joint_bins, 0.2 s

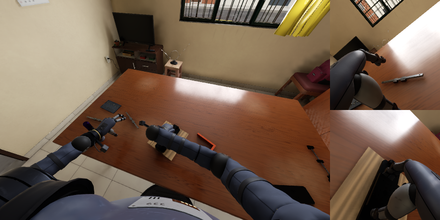R joints 36 -3 -75 82 -2 -103 95, 461 62 39, -1 -6 -100, 89 -45 1, 70, tips 15 5 125, 24 90 126, 6 90 125, -10 43 56, -22 41 51. L joints -35 54 4 115 20 -8 28, 438 349 107, 49 -13 -86, -83 22 -50, 96, tips 15 12 123, 23 -104 125, 7 -107 126, -10 -40 66, -21 -39 60. Torso joints 750. Base. Head 9 50. Camera 126 13 697, 63 10 -77, 16 -99 0

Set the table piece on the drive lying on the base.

129 128 127 127 130 128 128 147 128 128 128 128 128 128 128 128 128 128 128 128 128 128 128 128 128 128 128 128 128 128 255 128 128 128 128 128 128 128 128 128 128 128 128 128 128 128 128 128 128 128 128 128
